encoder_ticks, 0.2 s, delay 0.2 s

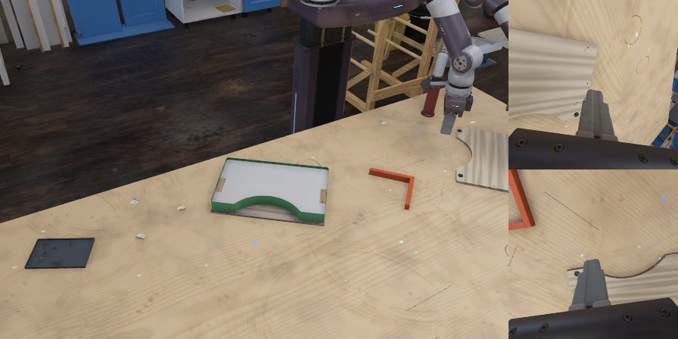R joints -16 72 9 57 0 41 -28, 562 -45 126, 1 0 -100, -70 72 -1, 0. L joints 0 84 17 26 47 36 -170, 699 94 128, 41 -43 -81, 57 -57 59, 0. Torso joints 831. Base. Camera 1335 -1084 899, -70 36 -62, 46 89 -1
1866,2869,2154,2701,2048,2511,1728,0,2046,3008,2239,2339,2580,2453,112,0,831,0,0,2048

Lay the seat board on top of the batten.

1868,2867,2155,2702,2050,2510,1725,0,2045,3006,2240,2341,2579,2452,113,0,831,4,77,2048
